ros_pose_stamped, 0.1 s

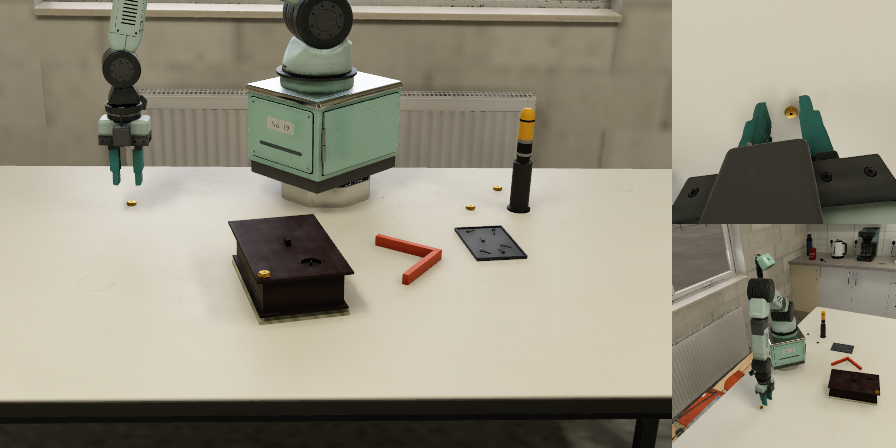R -193 -368 75, 0 -1 -100, -71 -70 1, 32. Camera 1315 -1418 710, -62 69 -38, 74 68 2
pose: {position: {x: -0.1926, y: -0.3676, z: 0.0746}, orientation: {x: 0.922, y: -0.386, z: 0.002, w: 0.004}}
gripper: {position: 0.0322}

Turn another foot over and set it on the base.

pose: {position: {x: -0.2228, y: -0.3436, z: 0.0646}, orientation: {x: 0.903, y: -0.430, z: 0.002, w: 0.004}}
